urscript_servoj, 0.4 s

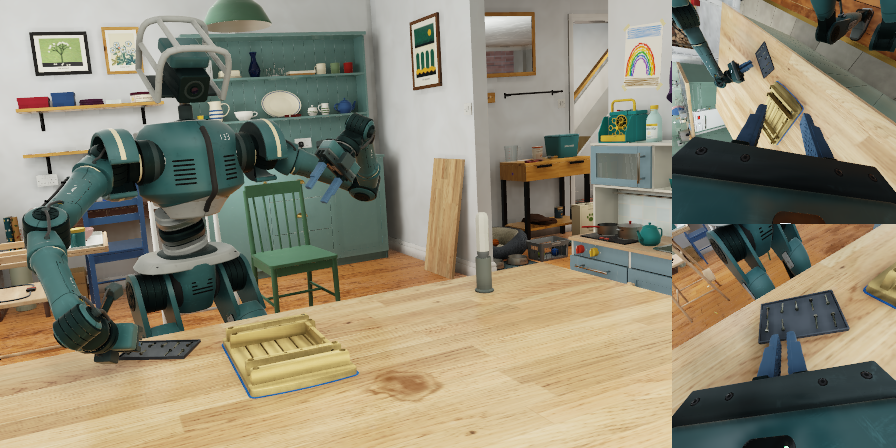R joints 62 43 -88 42 -53 111 -141, 395 -332 40, -64 58 -50, 67 74 0, 10. L joints 41 54 -18 120 108 -91 55, 375 173 290, 0 -70 -71, 0 71 -70, 48. Torso joints 377. Base. Camera 1581 -668 447, -79 58 -16, 60 80 -8
servoj([1.0826, 0.7559, -1.5402, 0.7381, -0.9315, 1.9361, -2.4651]) # right
rq_move(232) # right
servoj([0.7148, 0.9481, -0.3206, 2.0952, 1.8856, -1.5908, 0.9569]) # left
rq_move(144) # left
set_torso([0.377])
set_base([0.000, 0.000, 0.0000])

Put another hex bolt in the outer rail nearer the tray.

servoj([1.0386, 0.8408, -1.5271, 0.9391, -0.9104, 1.8363, -2.3825]) # right
servoj([0.7138, 0.9483, -0.3201, 2.0944, 1.8857, -1.5905, 0.9554]) # left
